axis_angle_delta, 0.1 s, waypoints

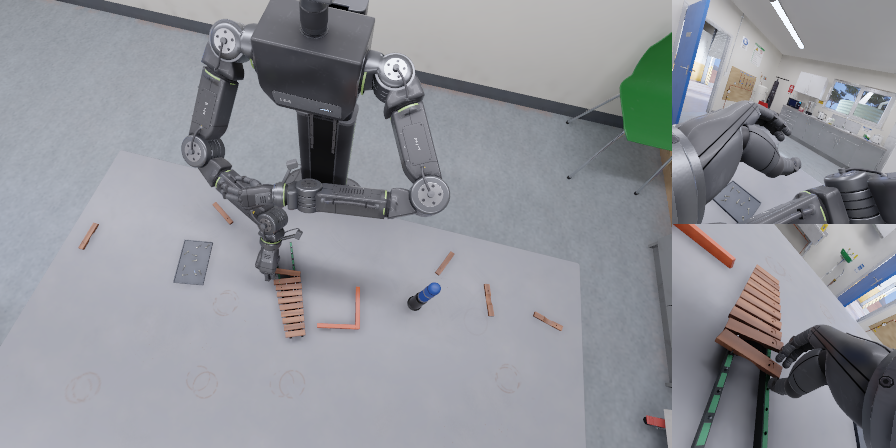R 511 -7 32, -1 0 -100, 100 3 -1, 22, tips 13 21 105, 20 56 105, 5 56 105, -8 34 55, -19 34 48. L 396 -121 346, -35 -89 -29, -83 44 -35, 32, tips 12 -17 104, 20 -62 106, 6 -62 105, -8 -34 55, -18 -33 50. Base. Camera 779 212 1137, -40 -6 -92, -25 97 5

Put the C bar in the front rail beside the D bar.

right position: -0.1 -0.2 0.0; rotation: 0.00 0.00 -1.00 11.0; gripper: 2.2; thumb: -0.1 0.1 0.0; index: 0.0 0.0 0.0; middle: 0.0 -0.1 0.0; ring: 0.0 -0.1 0.1; little: 0.1 0.0 0.1
left position: -0.1 0.0 -0.1; rotation: 0.95 0.18 0.26 0.1; gripper: 3.2; thumb: 0.0 0.0 0.0; index: 0.0 0.0 0.0; ring: 0.0 0.0 -0.1; little: 0.1 0.0 -0.1
base: 0.0 0.0 0.0
